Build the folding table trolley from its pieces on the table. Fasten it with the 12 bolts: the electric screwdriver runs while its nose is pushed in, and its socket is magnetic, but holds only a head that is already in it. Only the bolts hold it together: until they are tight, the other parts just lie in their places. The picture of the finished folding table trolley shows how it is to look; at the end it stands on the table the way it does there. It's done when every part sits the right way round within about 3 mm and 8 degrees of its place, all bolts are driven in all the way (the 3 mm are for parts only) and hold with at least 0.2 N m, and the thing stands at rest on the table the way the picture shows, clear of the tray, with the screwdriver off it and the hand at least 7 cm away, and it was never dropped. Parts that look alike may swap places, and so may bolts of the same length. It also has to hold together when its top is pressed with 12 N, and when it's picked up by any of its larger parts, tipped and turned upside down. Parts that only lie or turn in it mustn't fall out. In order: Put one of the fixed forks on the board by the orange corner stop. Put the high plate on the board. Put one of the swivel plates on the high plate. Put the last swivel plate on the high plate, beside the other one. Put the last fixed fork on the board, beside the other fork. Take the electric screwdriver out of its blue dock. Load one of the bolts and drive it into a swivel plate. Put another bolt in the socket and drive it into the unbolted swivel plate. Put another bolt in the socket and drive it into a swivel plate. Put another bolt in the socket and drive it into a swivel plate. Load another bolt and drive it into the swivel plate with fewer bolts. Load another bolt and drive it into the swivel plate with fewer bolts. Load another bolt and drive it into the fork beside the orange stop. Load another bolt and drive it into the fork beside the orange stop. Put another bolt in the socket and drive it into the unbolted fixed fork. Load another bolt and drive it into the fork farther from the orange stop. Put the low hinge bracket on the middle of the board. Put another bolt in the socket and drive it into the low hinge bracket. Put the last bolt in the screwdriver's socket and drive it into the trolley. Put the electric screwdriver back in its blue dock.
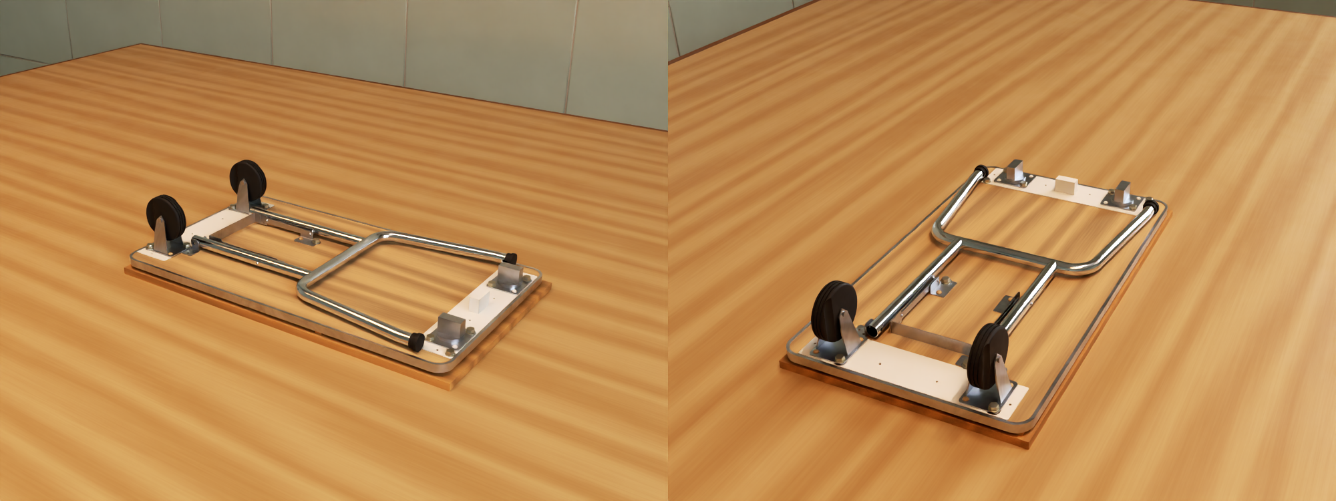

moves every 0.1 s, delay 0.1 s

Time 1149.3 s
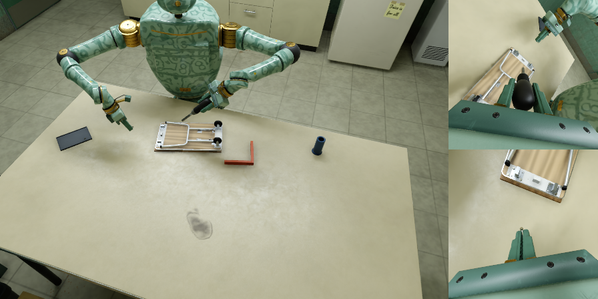C550 R400762502540591499545479413002e329703555 L481726501427568503469463588034e578687545

R552494500507514490500
R552494500507514490500
R553494501507513490500
R553493501508513490500
R552493500508513490500
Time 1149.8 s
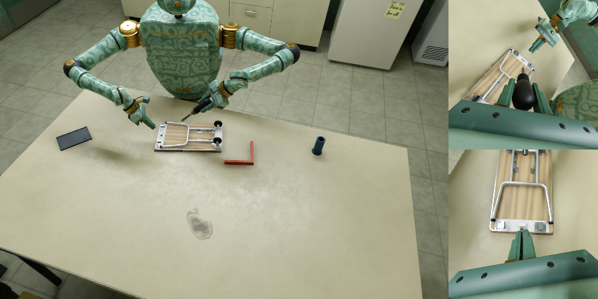C550 R428759502555583499518487403002e338709543 L481726502427568503469464588034e578688545

R545494500507512491500
R537494501506510492500
R526495502505508494500
R516496501503505496500
R508498501
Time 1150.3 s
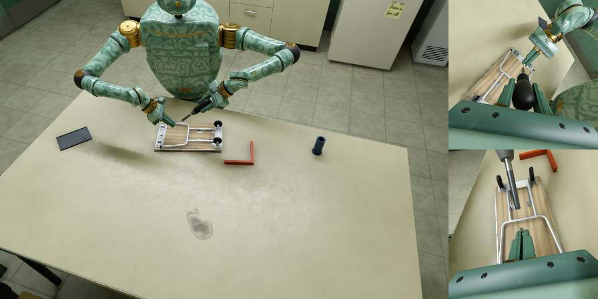C550 R449756503566575498497499400002e349716536 L481726501427568503469464588034e578688545

hold
hold
hold
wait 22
L497501501
L493503501
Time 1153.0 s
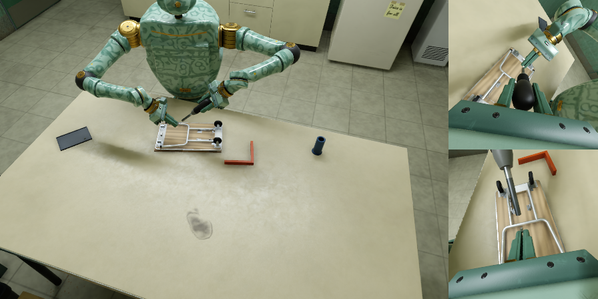C550 R451756503568574497496500400002e350717536 L481726501427568503469464588034e578688545

L490505501e495498494
L490506501
L492505501
R500499501 L495504501
L496503501
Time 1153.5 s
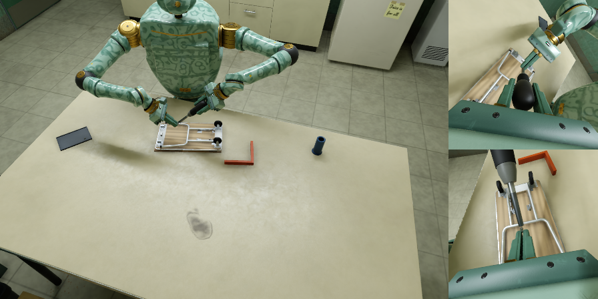C550 R451756503568574497496500400002e350717536 L476729502427568503469464588034e576688542

L497502502
L497502503
L497503502500500501500
L496503502
R502498500500500500496 L496503501
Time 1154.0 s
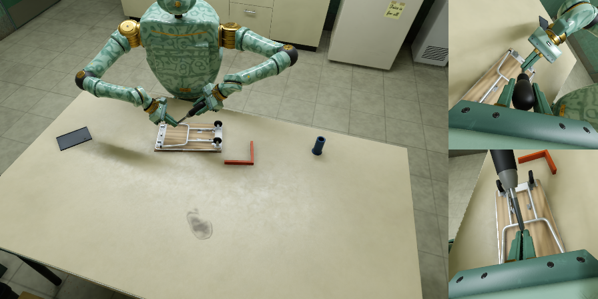C550 R451756503567574497496501400003e350717536 L475731502427568502469464588034e575688541

R502497500 L496503502
L496503502
R502497501500500498508
hold
hold
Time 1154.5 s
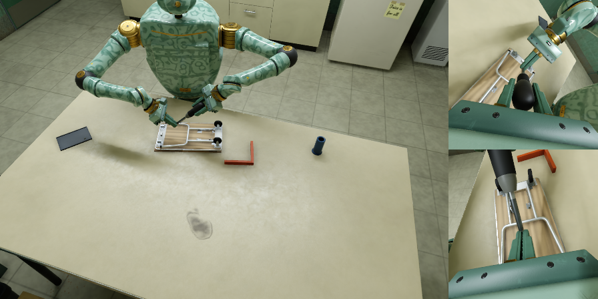C550 R451756503566575497495501400002e350717535 L474732502427568503469463588034e575689541

L498501501
R503497501 L498502501
hold
R503497501499500499508 L498502501
R503497501 L498502501
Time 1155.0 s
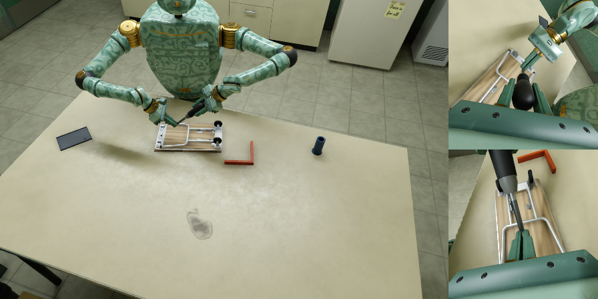C550 R451756503567574497495501400003e350717536 L474732502427568503469463588034e575689541

R502497501500499499500
L499502501
R503496501 L501499500
L502496500
R503497501
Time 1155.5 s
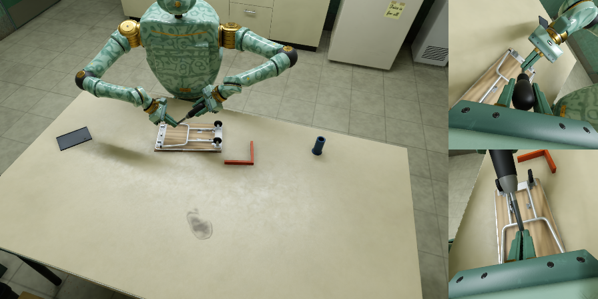C550 R451756503567575497495501400003e350717536 L475732502426568503469463588034e575689541

R502498501
hold
R501498501
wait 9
R501498501500500499490
hold
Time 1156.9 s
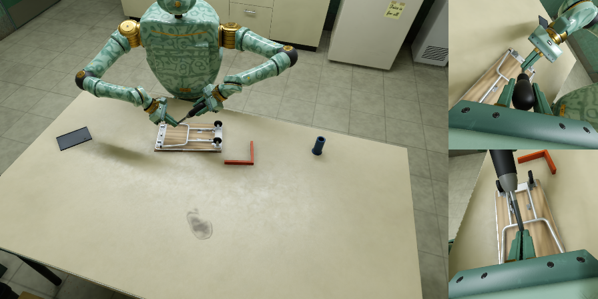C550 R451756503567574497495501400003e350717535 L475732502427568503469463588034e575689541

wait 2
L500499500
hold
L501498501
L503496501
L505493500
L507490499
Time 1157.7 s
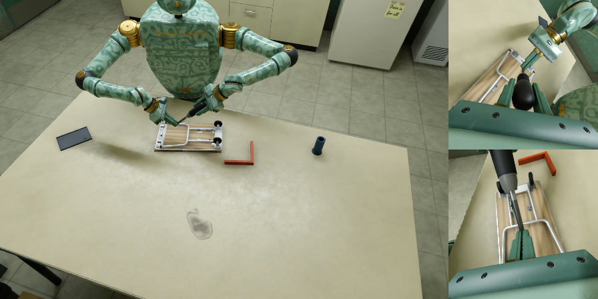C550 R452755503568573497495500400002e350717536 L476731502426568503469463588034e576689542

L509488498
L508490499
R500500500 L507492499
L505494500
R500500501 L503496501
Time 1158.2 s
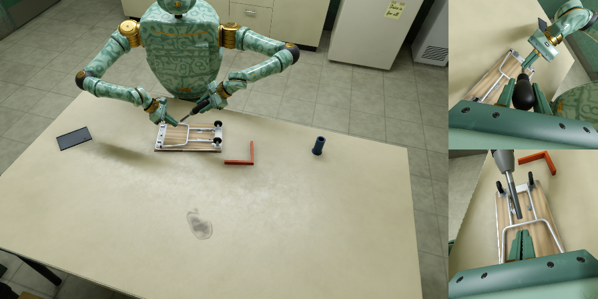C550 R451756503568574497495501400002e350717536 L480726501427568502469463588034e578688544

hold
hold
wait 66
R500499501500500500508
hold
hold
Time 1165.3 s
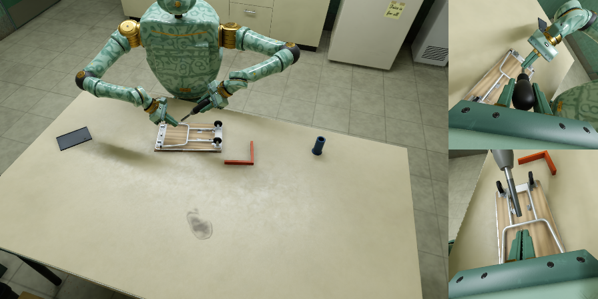C550 R451756503568574497495501400002e350717536 L480726501427568503469463588034e578687544

R500500500
hold
hold
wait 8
L498502501
L495505501
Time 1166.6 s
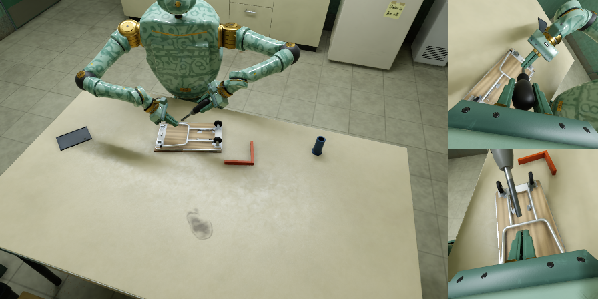C550 R452756503568574497495501400002e350717536 L480726501427568502469464588034e578687544

L492508502
L491509503
L492507503
R500498501 L494504502
L496502501
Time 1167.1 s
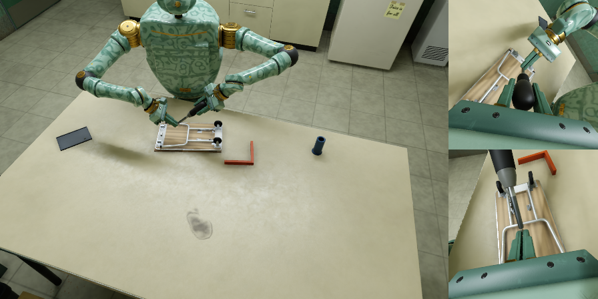C550 R451756503568574497495501400002e350717536 L476731502427568503469463588034e576689542

L497502500
L497503500
L497503501
L496503502e498498498
L496504502
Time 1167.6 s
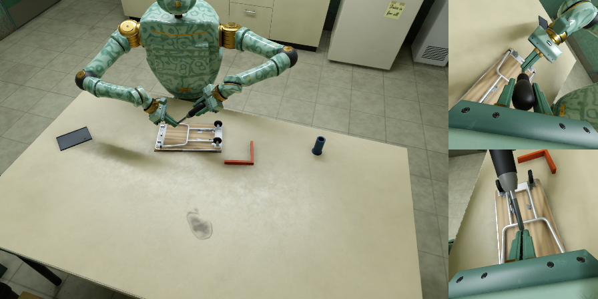C550 R451756503567574497495501400002e350717536 L475732502427568503469463588034e575689541

L496503501
hold
R503498501499500499508 L497501501
R503497501
R503497501
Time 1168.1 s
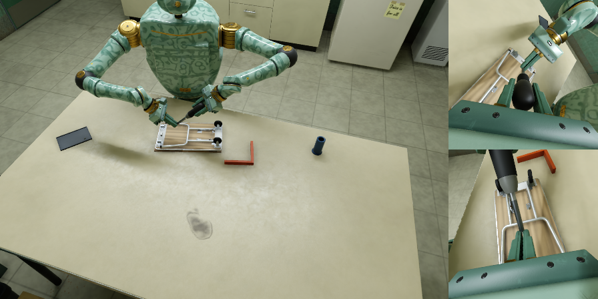C550 R451756503566575496494500400003e350717536 L474732502427568503469463588034e575689540

hold
R502497501 L498502501
hold
L498503502
hold
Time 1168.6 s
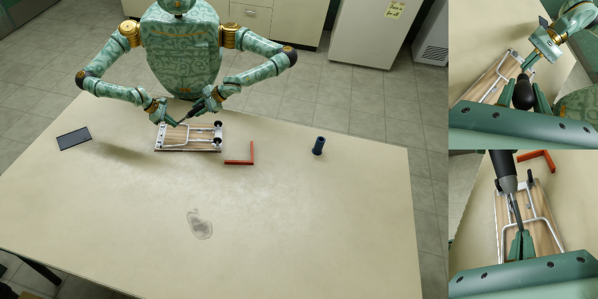C550 R451756503566575496494500400003e350717536 L474732502427568503469463588034e575689541

R503496501
L499501501
L501499501
L503496501
L502497501
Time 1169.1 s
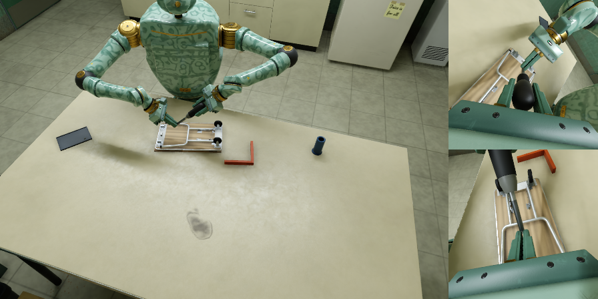C550 R451756503566575497495500400003e350717535 L475732502426568502469463588034e576689541

hold
hold
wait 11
R501499500500500499514
R501499500500500499510
hold
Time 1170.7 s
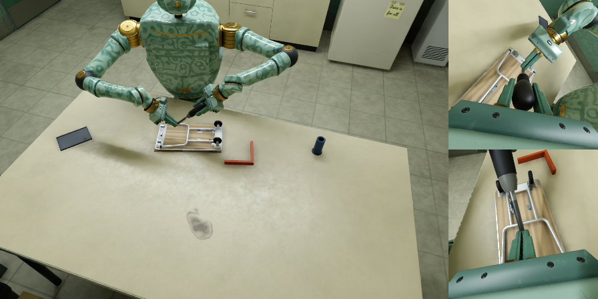C550 R451756503567574497495501400004e350717536 L475732502427568502469464588034e576689542

hold
hold
hold
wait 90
L501497501
R500499501 L503496501
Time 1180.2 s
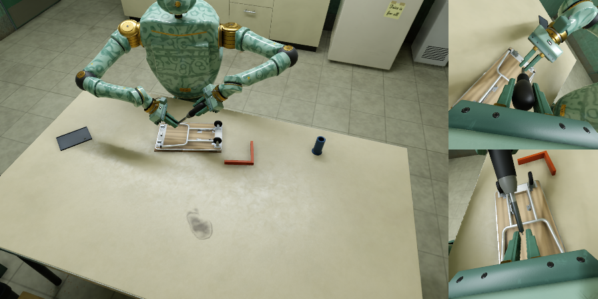C550 R452756503568574497495501400013e350717536 L475732502427568503469463588034e576689541

R499497501 L506493500
R497495501 L509491499499500499500
R494493501501501500500 L508491498498501495500
R490492500502502501500 L504494498498502491500
R487492500504504501500 L500498497497504487500
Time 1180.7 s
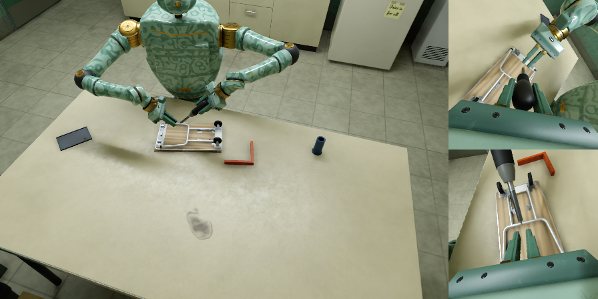C550 R450754503567574497494501400013e349716536 L479729502430572502468467589034e577687543

R486494501506507501500 L497501496497505485500
R485497501509511502500 L496502496496505483500e478477482
R485500502511513502500 L496501496496504483500
R485501501511513502500 L496500496496505482500
R485501500511513502500 L495500496496505482500
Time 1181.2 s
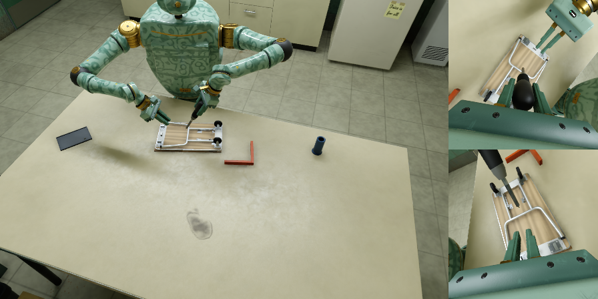C550 R442752503565576496476516404013e344714539 L477730499455589502468482593034e567677534

R486502500512514503500 L495501496497505483500
R487502500512514503500 L496501496498506483500
R486502500511514502500 L497502496498506483500
R485502499510515502500 L497503496498505484500
R485502500510515503500 L497504498498504488500
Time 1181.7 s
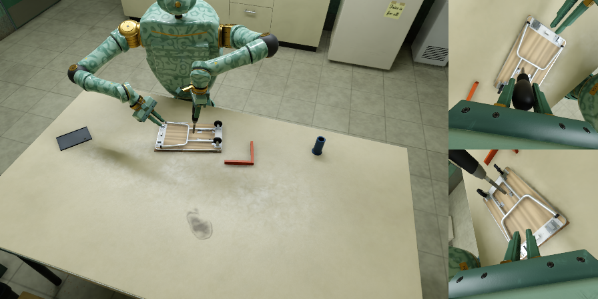C550 R434753503560580497451534419013e341713542 L475732497487599501475496597034e550666526

R485501501511514503500 L498506498498503491500
R486501501511514502500 L499506499499502495500
R486502500510515502500 L499506500
R486502501510515503500
R486501501510515503500 L500500501500500500500
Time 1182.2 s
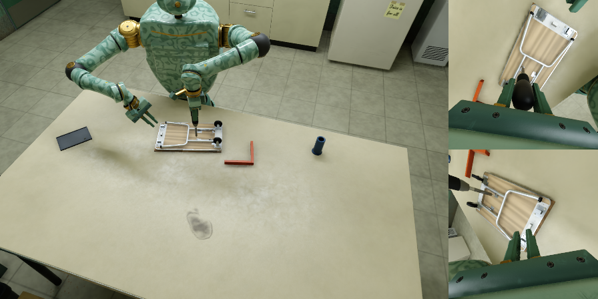C550 R426754503556583497430544444013e338712545 L474735496498600500478500598034e541664523

R485501501510515503500
R485501501509515502500
R485501500509516502500
R485501500509515503500
R485501500509515503500
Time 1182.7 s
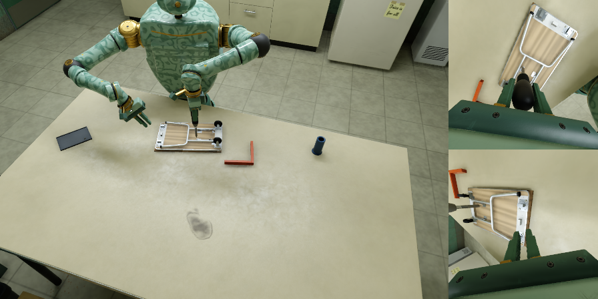C550 R418755503551586497416548475013e335711548 L474735496498600500478500598034e541665523

R486501500509516503500
R486502500509516502500
R486502500508515502500
R486502500508516503500e496494504
R486501500508516503500
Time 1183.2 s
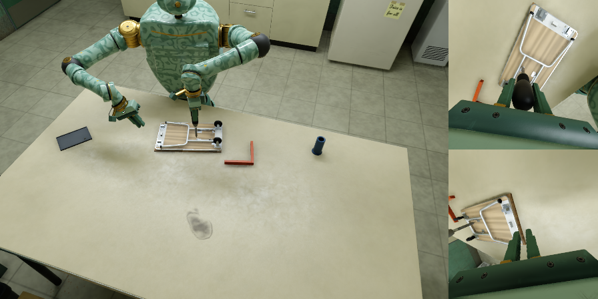C550 R411756502546589497411546509013e332710551 L474735496498600500478500598034e541665523

R486501500508516502500
R485501500508516502500 L500499501
R485501501508516503500
R485501502507516503500
R486501502507516503500
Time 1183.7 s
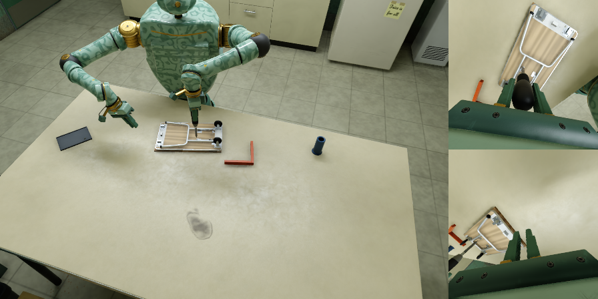C550 R403757502540592498417537542013e330708554 L474735496498600500478500598034e541665523

R486501501507516503500
R486501501507516502500
R485500501507517502500
R484501500507517503500
R484501500506516503500
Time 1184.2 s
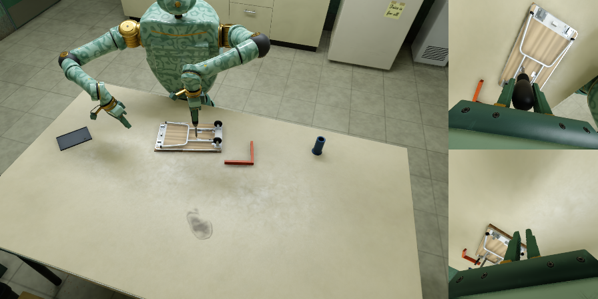C550 R395757502535594498434527570013e328707557 L474735496498600500478500598034e541665523

R485502500506517503500
R486502501506517503500
R485502501506517502500
R485501500506517502500
R485501500505517503500
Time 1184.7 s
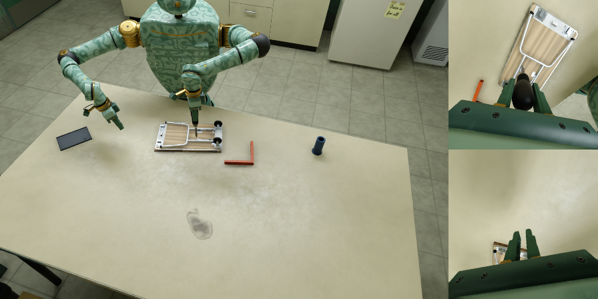C550 R387759502530595499459514590013e326706560 L474735496498600500478500598034e541664523

R485500500505517503500
R485500500505517503500
R486500500505517503500
R485501500505517502500
R484502500504517502500
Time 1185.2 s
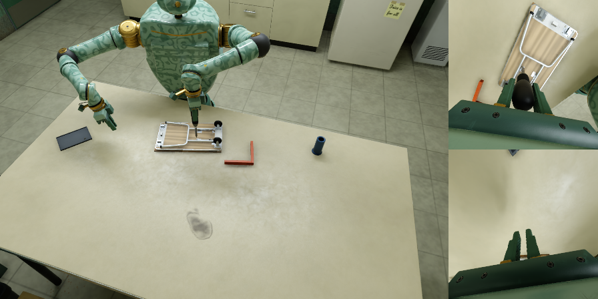C550 R379759501525597499489504599013e325705562 L474735496498600500478500598034e541664523

R485503500504518503500
R486502501504518503500
R487501500504517503500
R486500500504517503500
R486500500504518503500
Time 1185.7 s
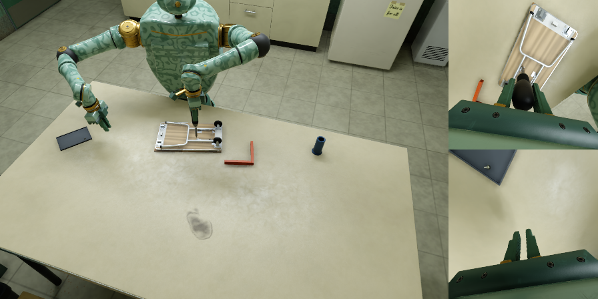C550 R371761501520598499522496597013e324705565 L474735496498600500478500598034e541664523

R486500501504518503500
R485500500503517503500
R484501500503517502500
R484501500503518502500
R485501500502518503500
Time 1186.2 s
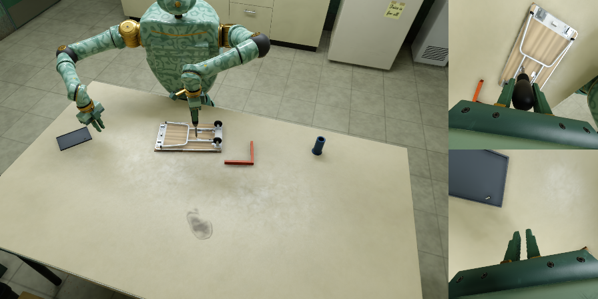C550 R363761500515599500553492584013e323705566 L474735496498600500478500598034e541664523

R485501500502518503500
R485501501502518503500
R485501501502518503500
R485501501502518503500
R485501500502518503500e499496502
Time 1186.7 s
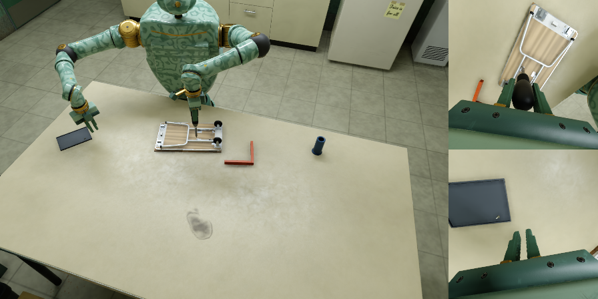C550 R354762500510600500579492561013e322704568 L474735496498600500478500598034e541664523

R485501500501518503500
R486500501501517503500
R486500500501517503500
R486501499501518503500
R486502500501518502500
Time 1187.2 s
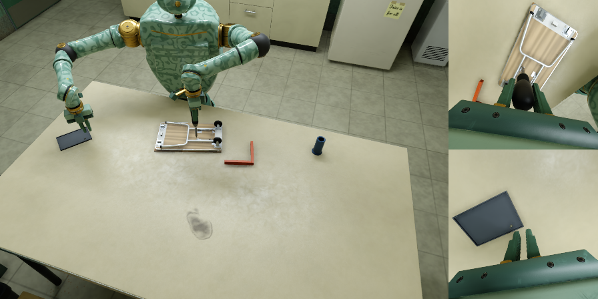C550 R346763499504600500595496531013e321703570 L474735496498600500478500598034e541664523

R487504501500516502500
R488506501500514502500
R492508501500510502500
R496510501500506501500
R498509500500503501500
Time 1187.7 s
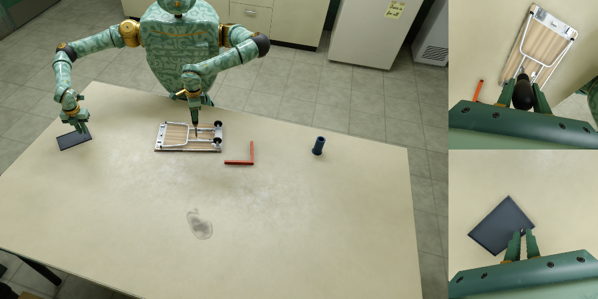C550 R340766499501600500600499506013e321704570 L474735496498600500478500598034e541664523

R499506499
hold
hold
hold
R500500501
hold
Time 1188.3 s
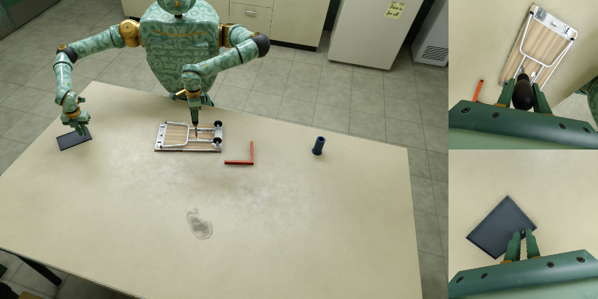C550 R340769499500600500600500505013e322705570 L474735496498600500478500598034e541664523

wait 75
R500500501 L500500500
R500502501 L500501500
R500505501 L501503501
R500508501 L501506501
R500509501 L500507500
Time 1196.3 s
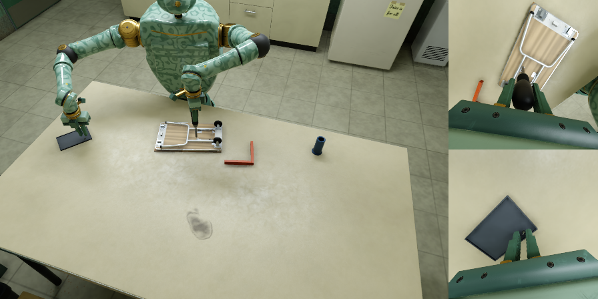C550 R340770499500600500600500505013e322706570 L474736496498600500478500598034e541665523

R500509501 L500506499
R500508500 L500503500
R500505499 L500501501
R500503500 L500500500
R500502501500500500497 L500499499
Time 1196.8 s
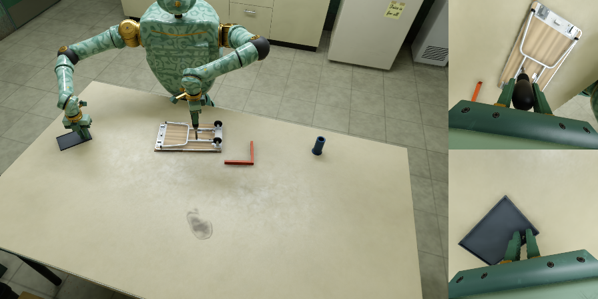C550 R340775499500600500600500505013e322707570 L474740495499600500478500598034e541667522

hold
R500500500500500500497 L501499500
L502499501
L501499502
L499498502499500499500
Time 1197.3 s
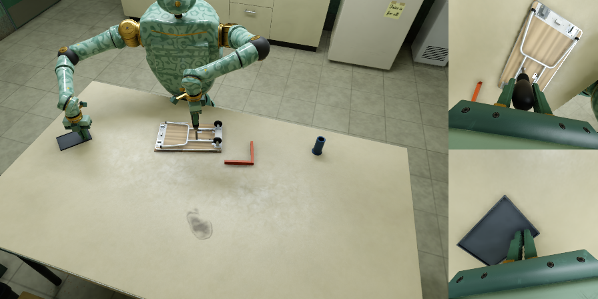C550 R340776499500600501600500505006e322708569 L475740495498600500478500598034e541667522

L498498501
R500499501 L498499499500500500500
hold
L501500500
L501501502
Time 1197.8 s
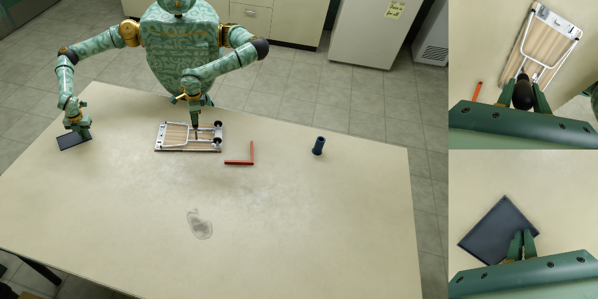C550 R340775499500600501600500505006e322708569 L474740495499600500478500598034e540667522

L501501502
hold
hold
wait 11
R500498501
R500496501
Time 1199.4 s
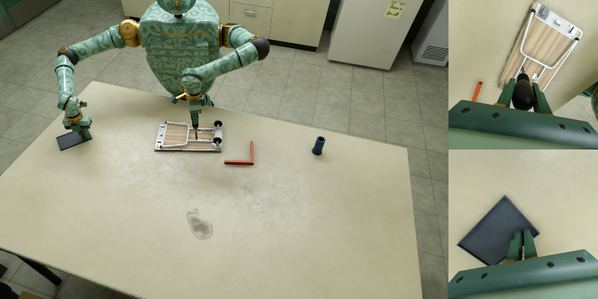C550 R340775499500600501600500505006e322708569 L474740495499600499478501598034e541667522

R499494503
R497493507
R495495509
R494499511
R496503508
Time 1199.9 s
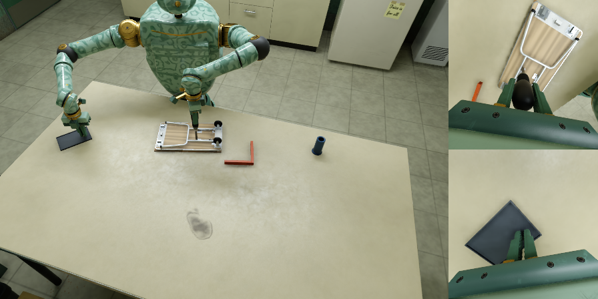C550 R338773502500600500600500505006e321706572 L474740495499600499478501598034e541667522

R499505504
R500504501
R501502501500500500507
hold
R500500500
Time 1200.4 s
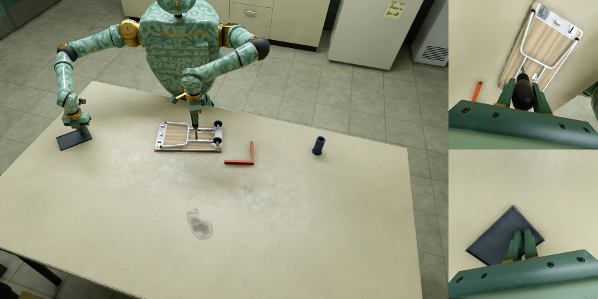C550 R338775504500600501600500505013e320706574 L474740495499600499478501598034e541667522

hold
hold
R500498501
R500496501
R500493499
R500491497500500500497
